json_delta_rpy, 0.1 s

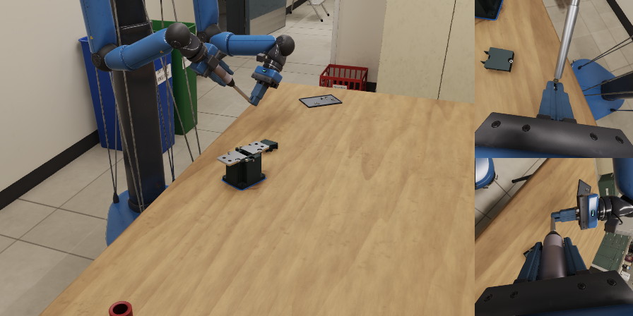R 403 54 221, 9 70 -71, 0 71 70, 35. L 401 180 106, 1 -65 -76, -100 0 -1, 3. Base. Camera 1642 -910 737, -69 56 -46, 64 77 -2

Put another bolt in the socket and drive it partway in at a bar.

{"right": {"position": {"x": -0.2, "y": 1.6, "z": -2.2}, "grip": 0.28}, "left": {"grip": 0.06}}
